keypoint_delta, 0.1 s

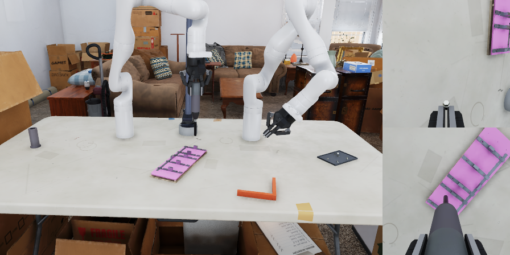R 19 277 1262, -1 100 1, -97 -1 -24, 38. L 329 454 1238, -58 77 26, -70 -63 33, 2. Camera 585, 0 33 94, 100 0 0

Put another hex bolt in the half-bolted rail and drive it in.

R500498500490501498509501502 L477506495499496504489492502
